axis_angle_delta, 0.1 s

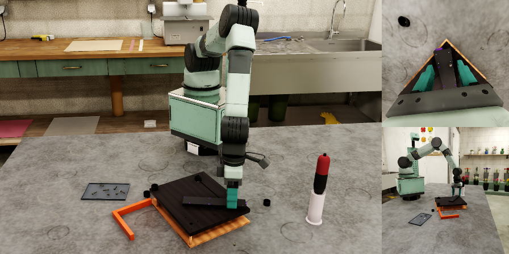R 353 357 78, -1 0 -100, 83 56 -1, 57. Camera 1141 840 712, -71 -58 -40, -63 78 0

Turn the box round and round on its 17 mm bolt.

position: 0.0 0.0 -0.8; rotation: 0.00 0.00 -1.00 1.5; gripper: 5.2
